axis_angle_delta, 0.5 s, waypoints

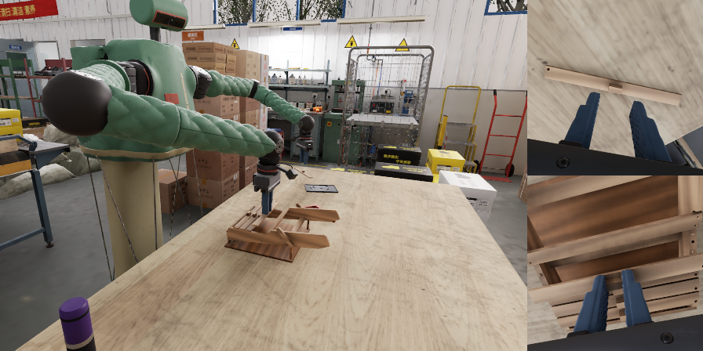R 635 -222 860, 0 0 -100, 0 -100 0, 17. L 560 554 830, 0 0 -100, -66 75 0, 34. Camera 947 -1071 1248, -34 89 -29, 93 37 3

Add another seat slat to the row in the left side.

right position: 0.0 0.0 -0.1; gripper: 0.0
left position: -0.1 0.4 -0.7; rotation: 0.89 -0.34 -0.31 0.2
